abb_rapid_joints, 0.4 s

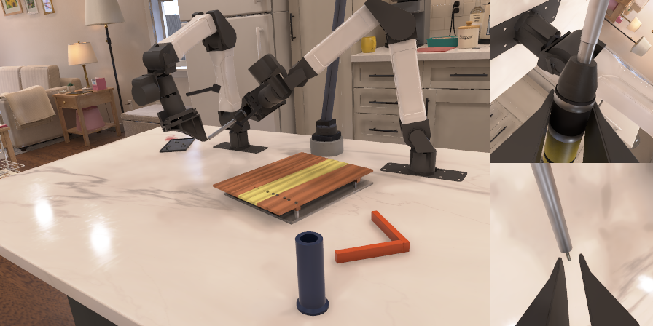R joints 0 5 106 74 74 26, 295 -234 108, -8 28 -96, 46 86 21, 16. L joints 66 9 117 -3 39 -94, 159 -179 152, -49 -80 -35, 17 -48 86, 31. Camera 1110 585 411, -73 -60 -32, -61 79 -10
T_ROB_R: MoveAbsJ [-0.1,5.1,106.0,73.8,73.7,26.1], vmax, fine, tool0;
T_ROB_R: g_MoveTo 15.7;
T_ROB_L: MoveAbsJ [66.0,9.4,116.8,-2.6,39.4,-93.9], vmax, fine, tool0;
T_ROB_L: g_MoveTo 31.5;

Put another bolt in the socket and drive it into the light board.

T_ROB_R: MoveAbsJ [-0.9,6.8,103.2,74.6,73.7,25.4], vmax, fine, tool0;
T_ROB_R: g_MoveTo 15.5;
T_ROB_L: MoveAbsJ [66.1,7.0,119.1,-3.8,39.6,-91.0], vmax, fine, tool0;
T_ROB_L: g_MoveTo 26.5;
